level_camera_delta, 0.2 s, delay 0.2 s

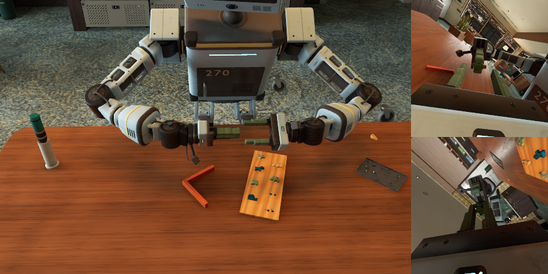R 95 698 887, 100 0 2, -1 87 50, 19. L 135 697 890, -100 0 -2, -2 -43 90, 55. Base. Camera 893, 0 63 78, 100 0 0

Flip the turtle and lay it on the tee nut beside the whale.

R500500500500500500494 L497500500500500500490 B500500500
